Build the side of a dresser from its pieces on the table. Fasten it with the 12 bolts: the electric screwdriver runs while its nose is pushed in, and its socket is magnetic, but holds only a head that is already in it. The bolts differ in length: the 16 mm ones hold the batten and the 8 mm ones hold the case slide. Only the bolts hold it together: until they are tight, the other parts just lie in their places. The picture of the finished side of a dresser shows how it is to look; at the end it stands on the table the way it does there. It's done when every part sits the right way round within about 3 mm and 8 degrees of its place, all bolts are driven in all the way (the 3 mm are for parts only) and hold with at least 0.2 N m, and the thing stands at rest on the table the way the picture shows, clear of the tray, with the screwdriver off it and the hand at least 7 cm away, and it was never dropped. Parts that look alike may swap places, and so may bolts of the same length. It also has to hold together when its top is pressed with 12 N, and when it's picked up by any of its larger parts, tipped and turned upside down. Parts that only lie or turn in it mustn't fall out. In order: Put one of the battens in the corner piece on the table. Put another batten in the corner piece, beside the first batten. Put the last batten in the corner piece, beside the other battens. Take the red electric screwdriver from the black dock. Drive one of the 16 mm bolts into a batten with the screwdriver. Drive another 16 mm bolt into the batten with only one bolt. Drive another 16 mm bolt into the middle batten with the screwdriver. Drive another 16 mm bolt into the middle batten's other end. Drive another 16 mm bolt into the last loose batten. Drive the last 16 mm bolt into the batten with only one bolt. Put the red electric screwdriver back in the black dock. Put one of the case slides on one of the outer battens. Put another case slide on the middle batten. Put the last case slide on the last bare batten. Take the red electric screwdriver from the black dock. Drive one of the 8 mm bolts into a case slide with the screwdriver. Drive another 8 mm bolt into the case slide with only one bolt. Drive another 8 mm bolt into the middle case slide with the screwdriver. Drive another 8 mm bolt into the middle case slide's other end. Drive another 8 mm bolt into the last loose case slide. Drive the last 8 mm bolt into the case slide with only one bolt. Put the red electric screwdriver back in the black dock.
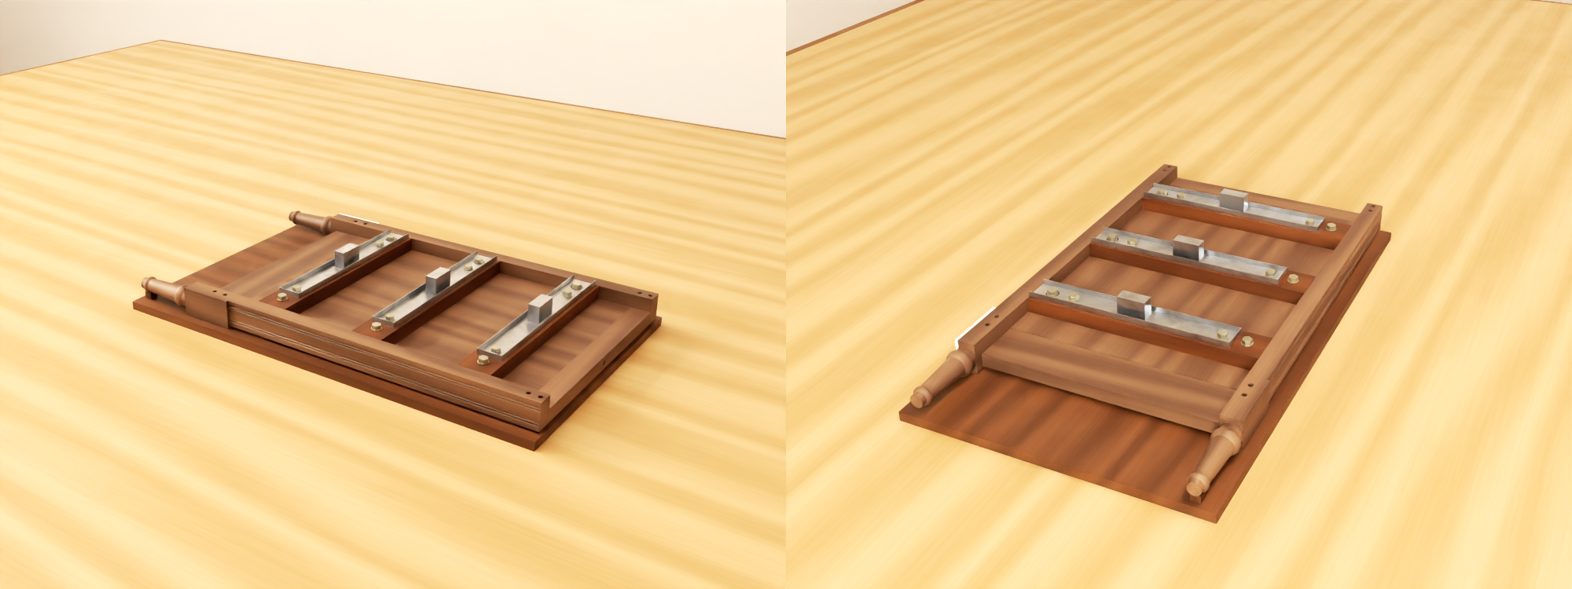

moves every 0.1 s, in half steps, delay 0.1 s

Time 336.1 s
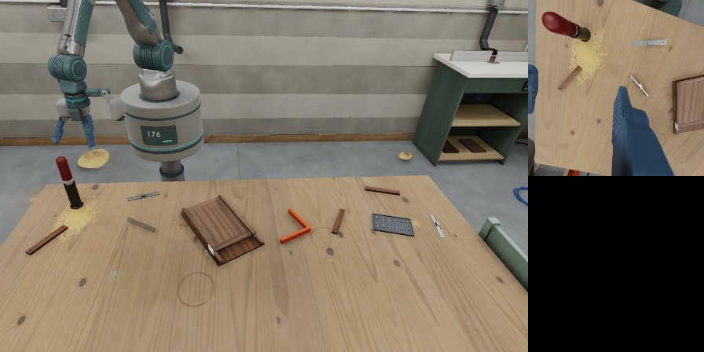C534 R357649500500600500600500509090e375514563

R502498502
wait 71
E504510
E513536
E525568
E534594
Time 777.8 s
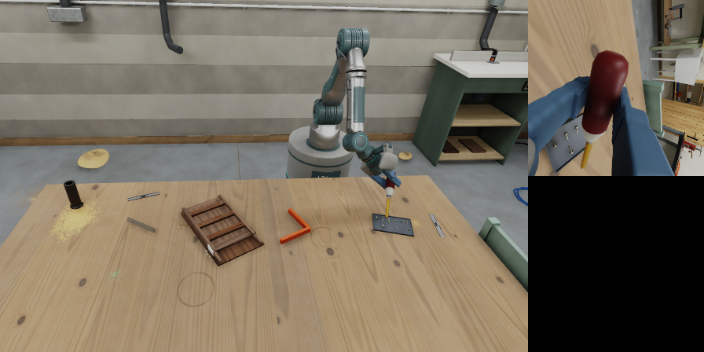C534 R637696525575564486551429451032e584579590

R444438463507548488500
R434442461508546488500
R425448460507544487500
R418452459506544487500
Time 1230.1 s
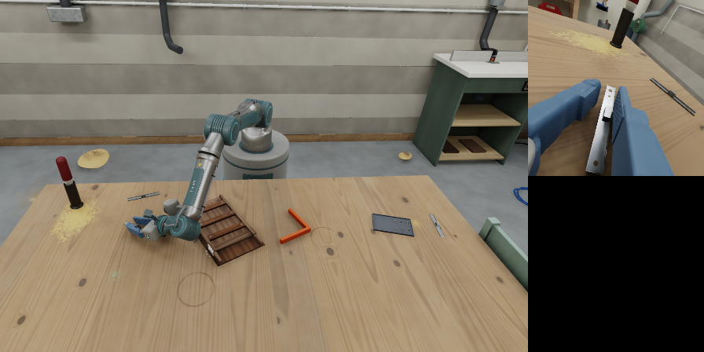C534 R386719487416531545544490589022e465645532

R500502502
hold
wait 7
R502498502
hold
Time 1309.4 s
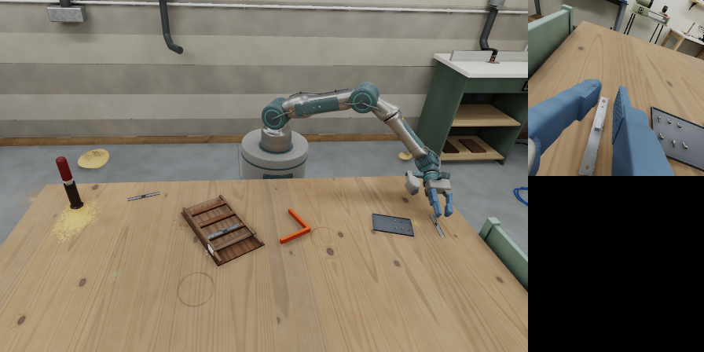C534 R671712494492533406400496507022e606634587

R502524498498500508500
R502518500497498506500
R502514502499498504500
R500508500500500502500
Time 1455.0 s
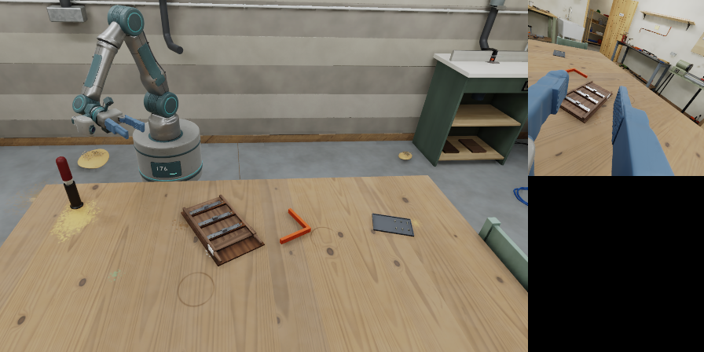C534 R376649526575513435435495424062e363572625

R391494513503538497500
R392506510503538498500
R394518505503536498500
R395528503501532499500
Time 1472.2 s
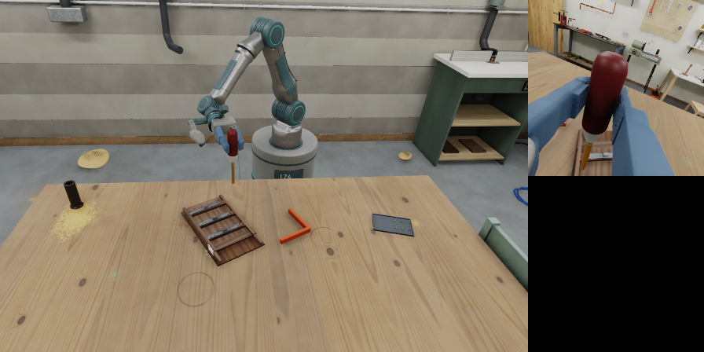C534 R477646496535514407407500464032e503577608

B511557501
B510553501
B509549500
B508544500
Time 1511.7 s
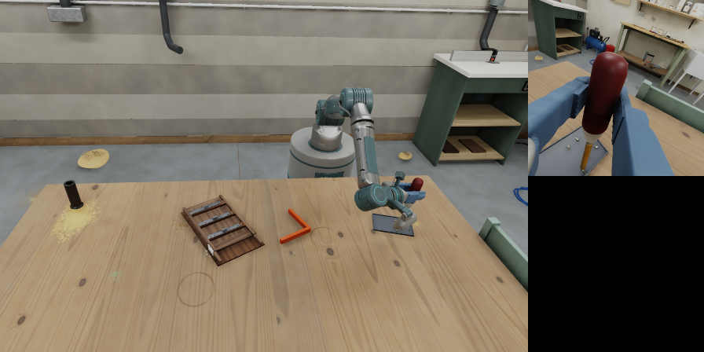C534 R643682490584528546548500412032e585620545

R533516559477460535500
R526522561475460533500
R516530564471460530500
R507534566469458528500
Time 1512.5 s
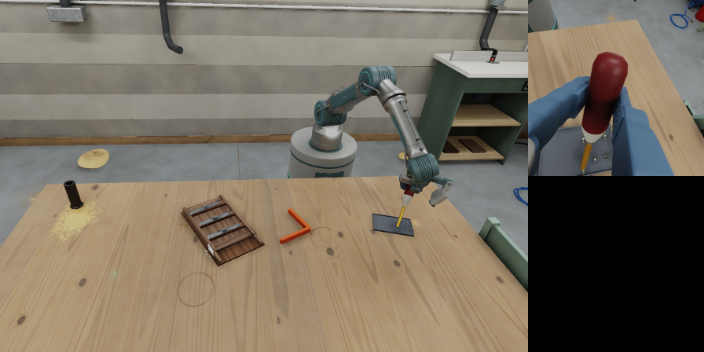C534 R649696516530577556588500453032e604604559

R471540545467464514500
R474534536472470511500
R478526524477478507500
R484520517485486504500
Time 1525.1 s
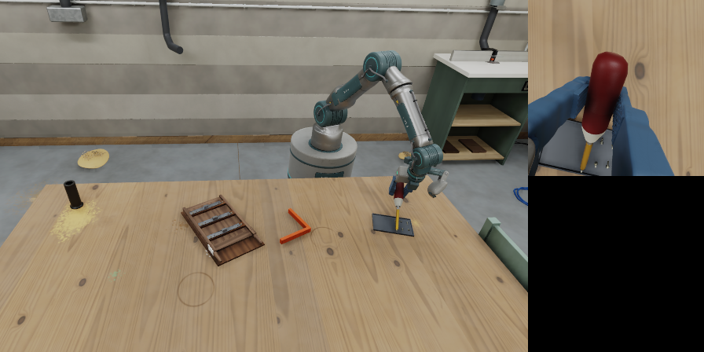C534 R643709525504593538598504479032e610594572

R495498497
R495498495
R495496497
R497496496
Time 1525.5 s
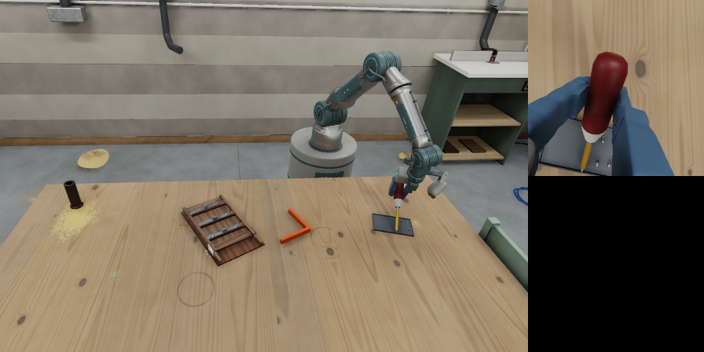C534 R643709524504593538598505479032e610595571

R496496499501496506500
R494498501503492514500
R494500503505488519500
R495498505505488520500
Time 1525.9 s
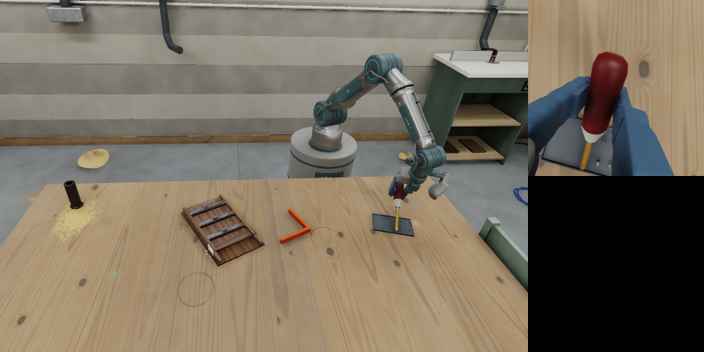C534 R642710523496592539598511482032e611596570

R496496502500496506500
R500494500497506486500
R502492498495514474500
R504492498494518470500
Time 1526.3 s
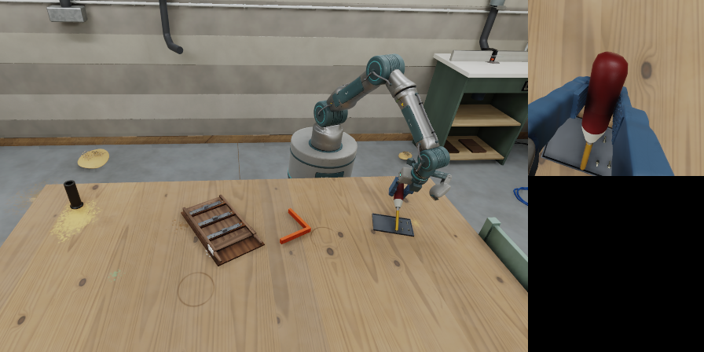C534 R642709523500592538598508481032e611596570

R506492497494518473500
R504492497495516475500
R500494500497506490500
R494498502504494511500
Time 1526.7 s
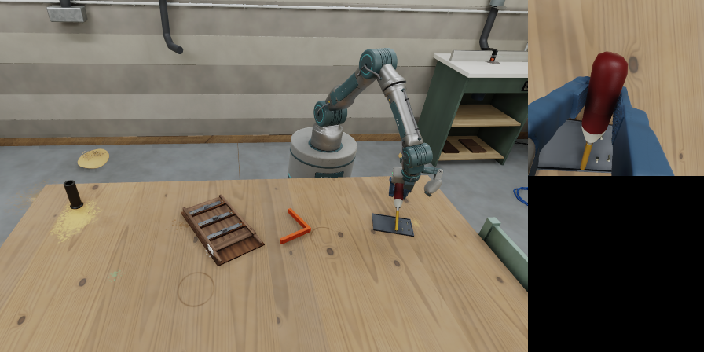C534 R643709523518592534596492472032e605592573

R495500504507486525500
R493502504507482529500
R495500503505486521500
R496498503
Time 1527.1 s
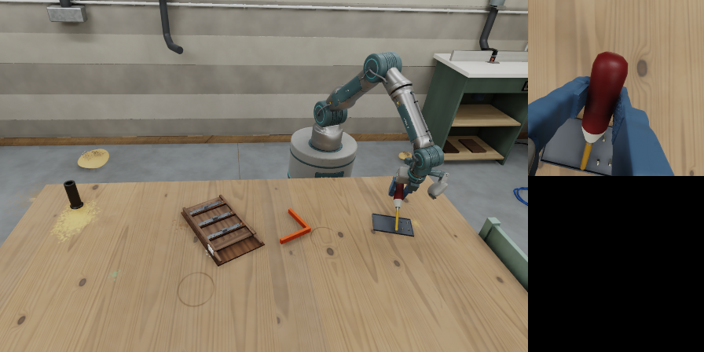C534 R642710523497592539598511481032e612596570

R497494504
R499492508
R501488510
R501484508
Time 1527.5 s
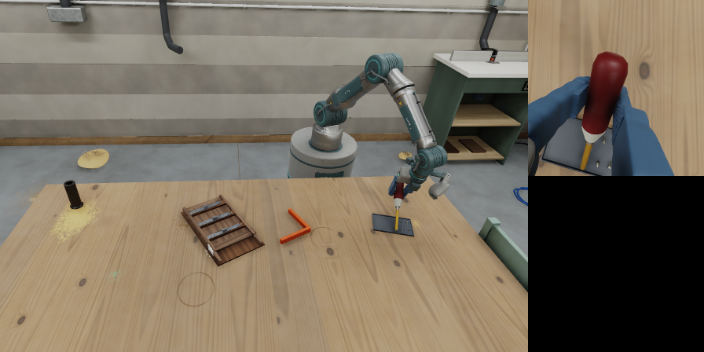C534 R642709524497592539598511482032e612596570

R499482506
R499482506
R498486504
R498490502
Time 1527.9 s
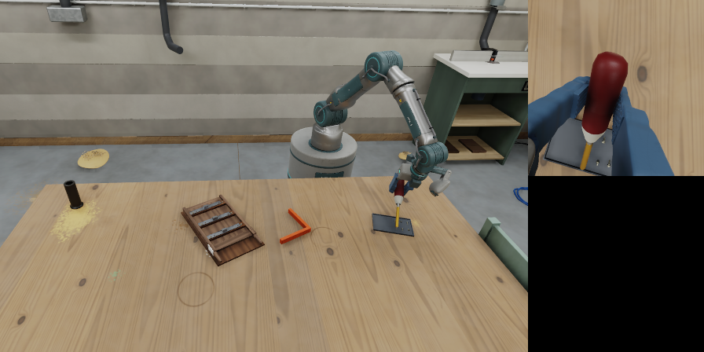C534 R643706525497592539598511482032e611594572

hold
hold
hold
hold
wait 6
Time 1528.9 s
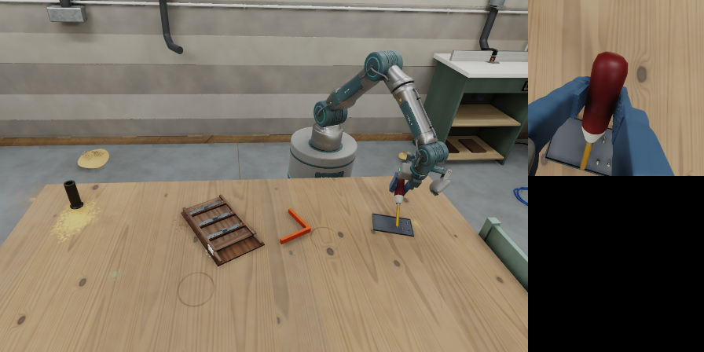C534 R643706525497592539598511482032e611594572

hold
hold
hold
hold
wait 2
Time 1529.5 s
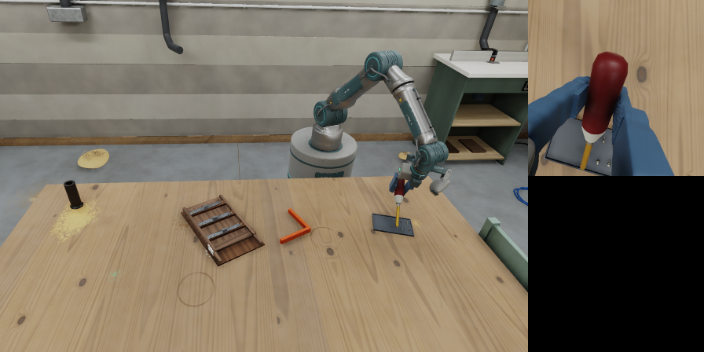C534 R643706525497592539598511482032e611594572

hold
hold
hold
hold
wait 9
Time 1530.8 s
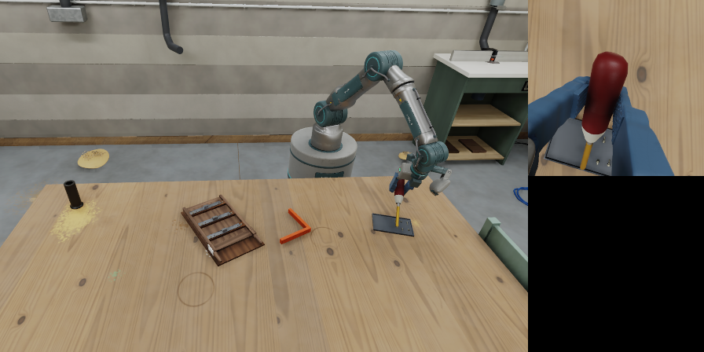C534 R643706525497592539598511482032e611594572

hold
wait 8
R490486503498498500500
R478472504498496502500
R455464511498492504500
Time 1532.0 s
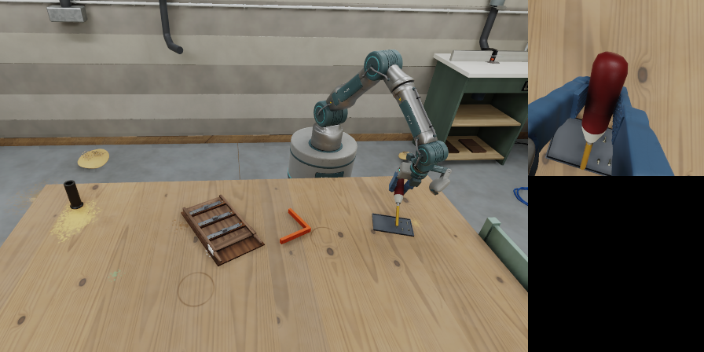C534 R641705526496592539598511483032e611594573

R431464517501484506500
R409466519501480508500
R397466519500478512500
R392468519502476512500
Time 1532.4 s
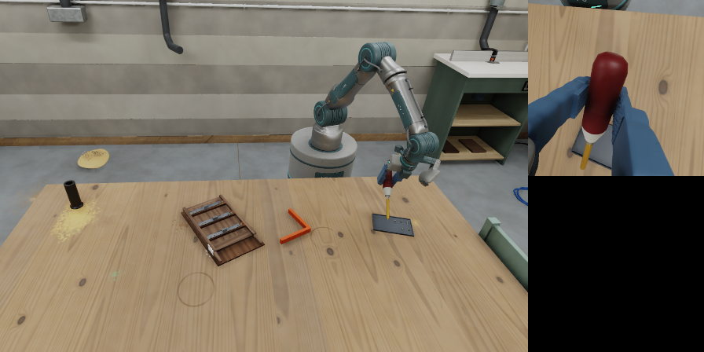C534 R624698529487592538599516496032e604587580

R391470517503476512500
R389470515505478513500
R388470513506480513500
R388470514508480512500
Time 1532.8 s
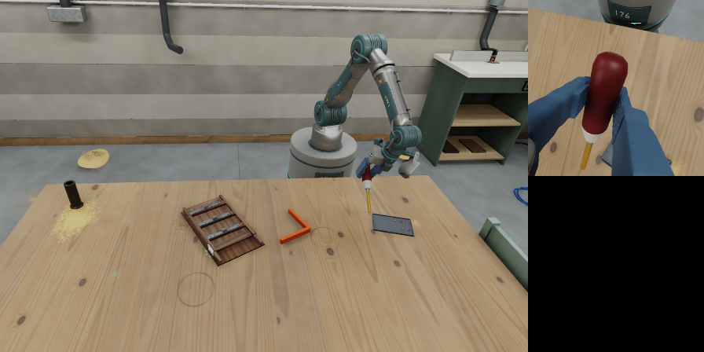C534 R601692532474589537597523512032e597582585

R389470513509482513500
R387472512508482513500
R387472508508482513500
R387470508510482513500
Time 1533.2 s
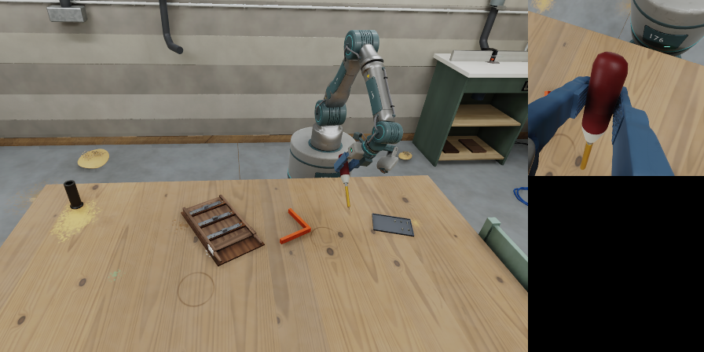C534 R577687534463584538592529526032e590580588

R387470507512482512500
R387468507512482512500
R390466507511484513500
R389468505514484512500
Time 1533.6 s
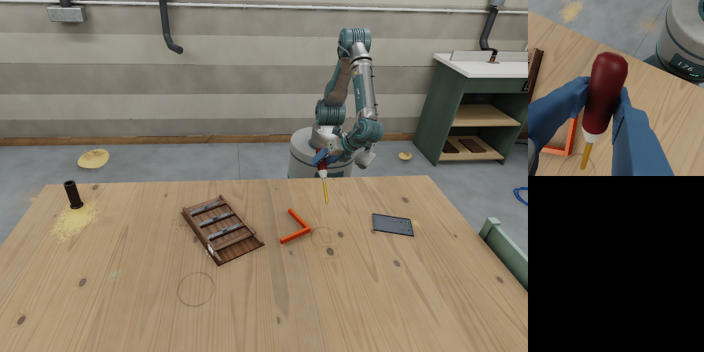C534 R554681536452578540586533539032e584579589

R388472502516484512500
R386472499517486514500
R387468497517486514500
R389468496518486513500
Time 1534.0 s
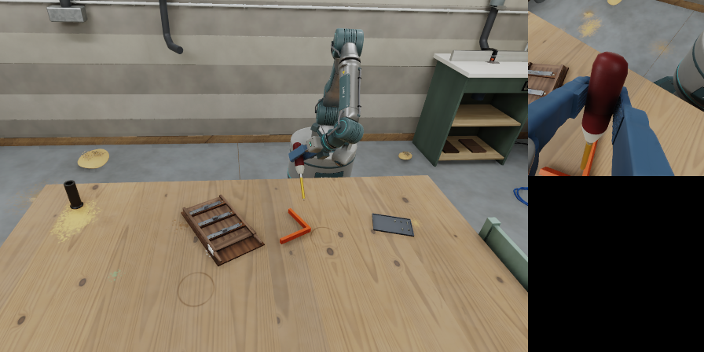C534 R530676536442568544579533552032e577580587

R392470496519486512500
R393470493521488512500
R391470490524488512500
R393472486524488512500
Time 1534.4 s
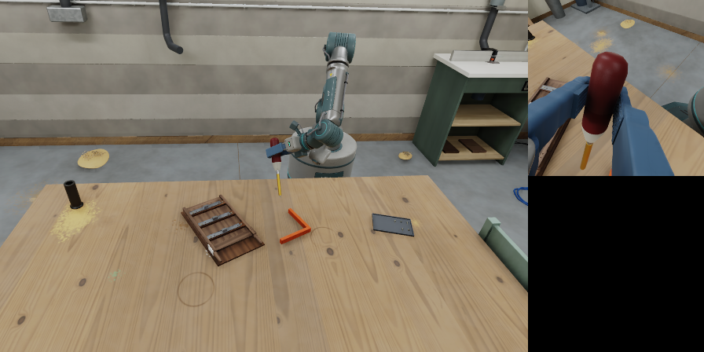C534 R507670534434557548572530563032e570584582

R394474486525490511500
R398476486527490512500
R398480485527492512500
R400486482528492511500
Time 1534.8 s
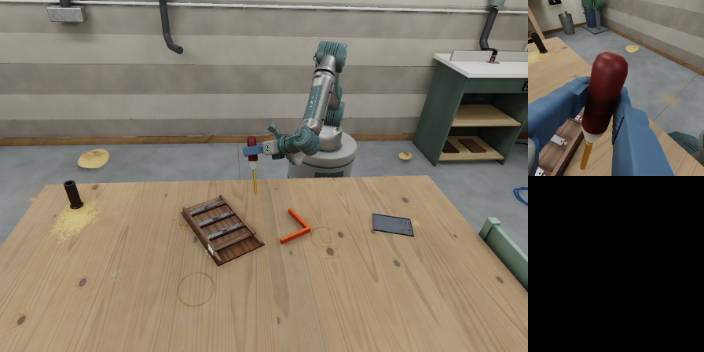C534 R485666531427542554566522572032e561591574

R400492477531494512500
R405500472532496511500
R414508468534496510500
R431514471531498507500
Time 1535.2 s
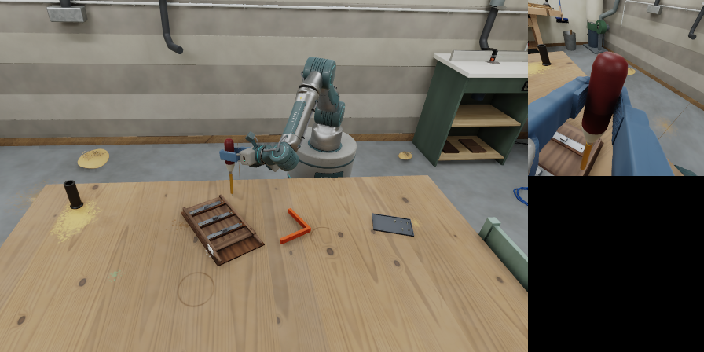C534 R465667525424525560563508577032e550605563

R449520478525498507500
R468522487515498506500
R483524496
R493516501
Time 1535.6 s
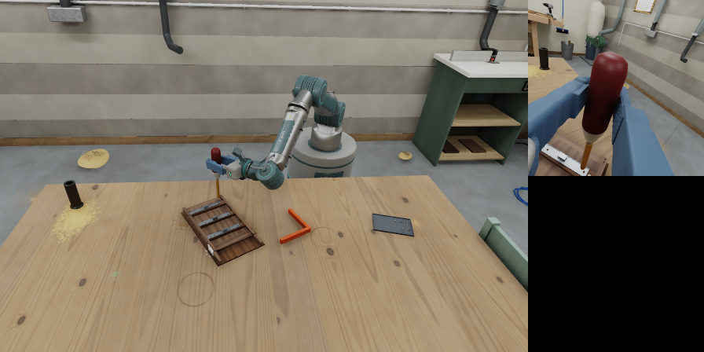C534 R457671522423514562562500578032e545615557

hold
hold
hold
hold
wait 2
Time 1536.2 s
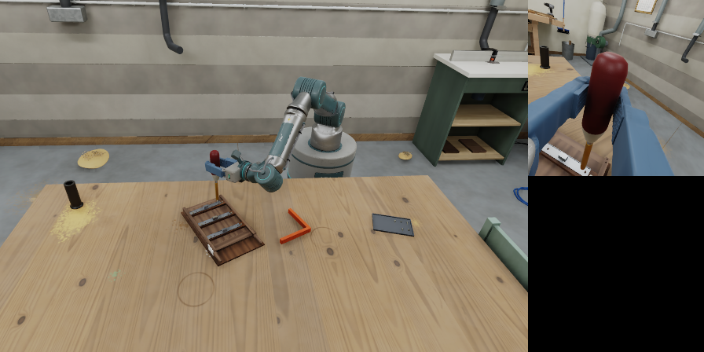C534 R456673522422515561562500578032e544617556

hold
hold
hold
hold
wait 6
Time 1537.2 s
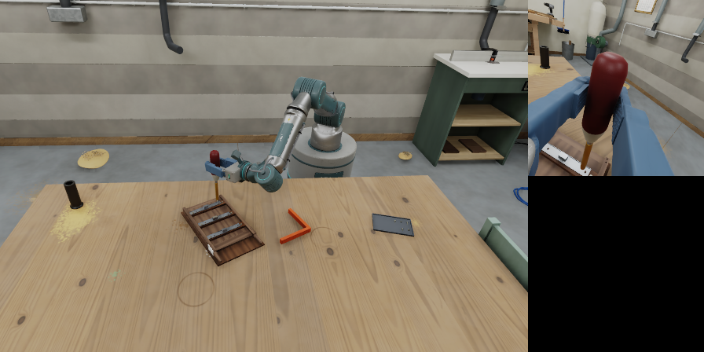C534 R456673522422515561562500578032e544617556

hold
hold
hold
hold
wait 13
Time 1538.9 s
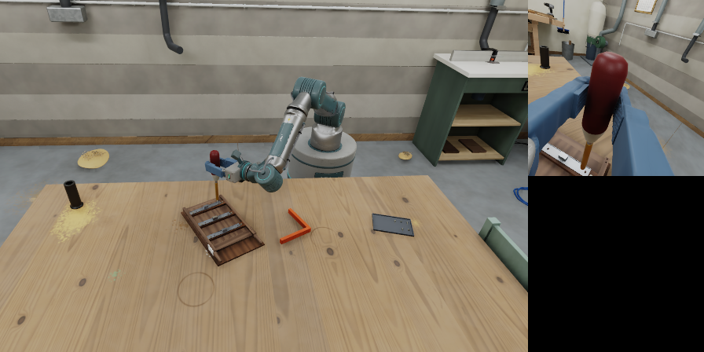C534 R456673522422515561562500578032e544617556

hold
hold
hold
hold
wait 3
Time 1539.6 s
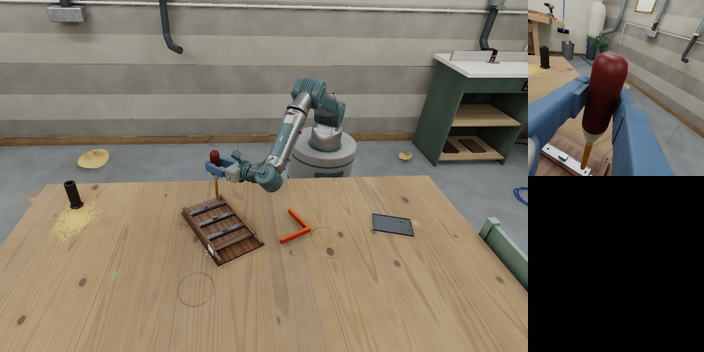C534 R456673522422515561562500578032e544617556

hold
hold
hold
hold
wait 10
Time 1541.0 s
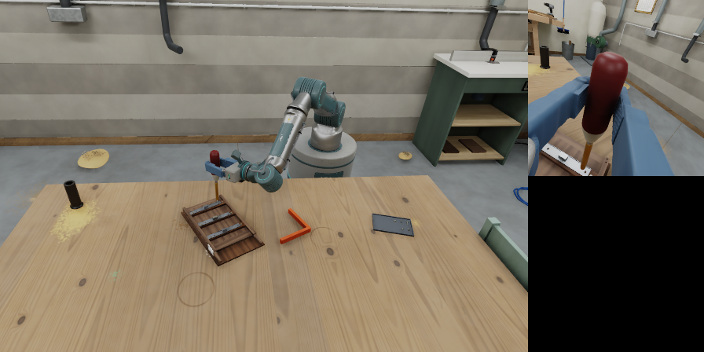C534 R456673522422515561562500578032e544617556

hold
hold
hold
hold
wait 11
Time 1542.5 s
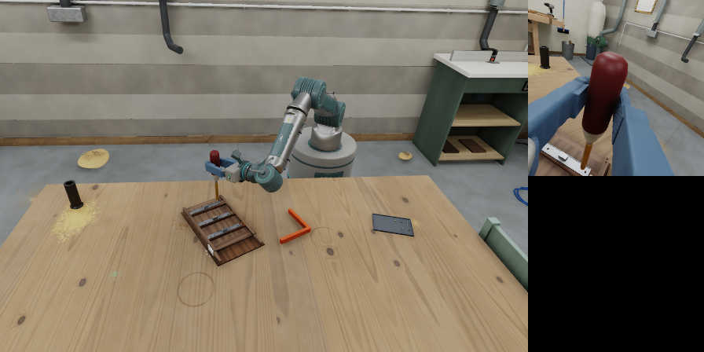C534 R456673522422515561562500578032e544617556

hold
hold
hold
hold
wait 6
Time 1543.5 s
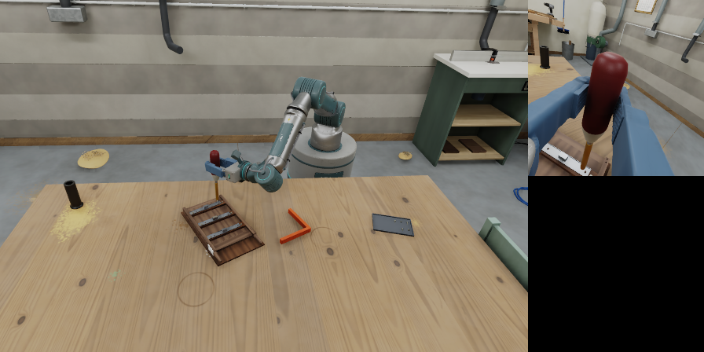C534 R456673522422515561562500578032e544617556

hold
hold
hold
hold
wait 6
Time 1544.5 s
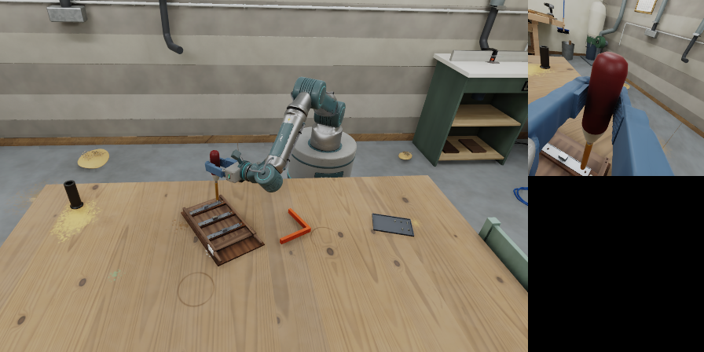C534 R456673522422515561562500578032e544617556

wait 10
R495496497
R476496486
R461496477
R456494474
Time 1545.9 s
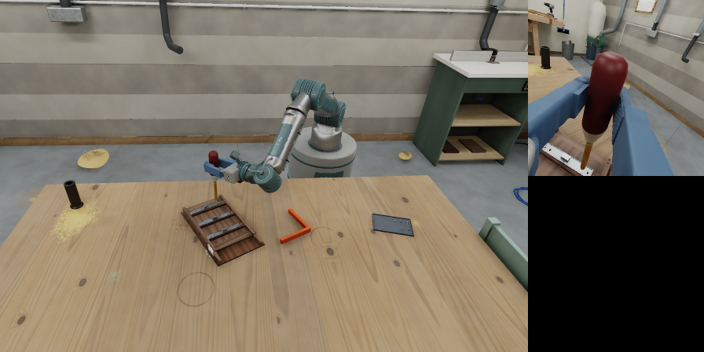C534 R454673520423515562562500578032e543619556

R459492474
R459492474
R457494473
R456494471
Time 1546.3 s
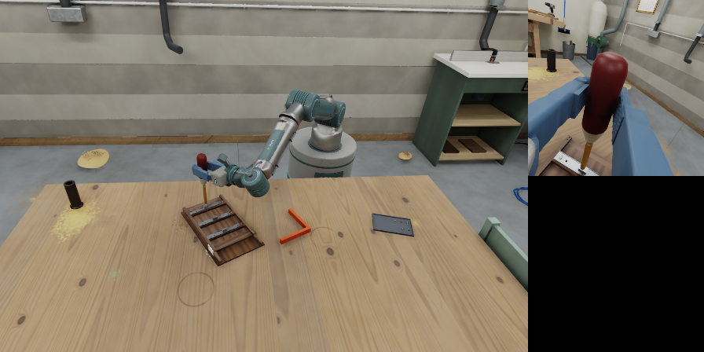C534 R444673513423515562563500578032e537633551

R456494471
R456494474
R465500482
R484510493
